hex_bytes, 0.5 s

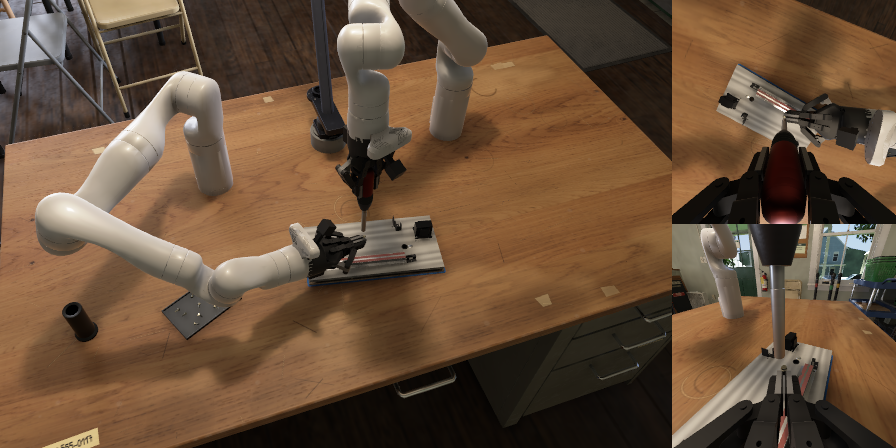R 41 1016 780, 81 27 53, 55 0 -84, 2. L 58 841 796, 1 100 -1, -80 1 -60, 32. Camera 1109, 0 77 63, 100 0 0

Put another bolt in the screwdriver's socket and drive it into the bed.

7FC801802800800800FF37F47FE7DE800800800FFF
